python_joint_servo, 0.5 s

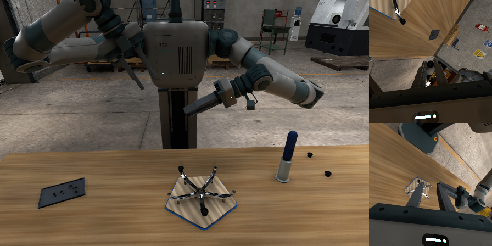R joints 92 39 -63 112 -61 93 -122, 481 -89 383, -18 42 -89, -33 82 46, 40. L joints 50 49 -47 127 -77 56 -78, 474 47 267, -1 -89 -46, 65 -35 67, 22. Torso joints 685. Camera 1173 22 586, -89 1 -46, 2 100 -1
right.servo_j([1.599, 0.675, -1.101, 1.954, -1.072, 1.619, -2.123])
right.gripper.move(0.040)
left.servo_j([0.871, 0.857, -0.820, 2.219, -1.350, 0.974, -1.363])
left.gripper.move(0.022)
torso.move(0.685)

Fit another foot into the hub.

right.servo_j([1.629, 0.901, -1.143, 1.986, -1.124, 1.795, -2.248])
left.servo_j([1.227, 0.521, -1.138, 1.859, -1.637, 1.417, -1.337])
left.gripper.move(0.010)
torso.move(0.680)
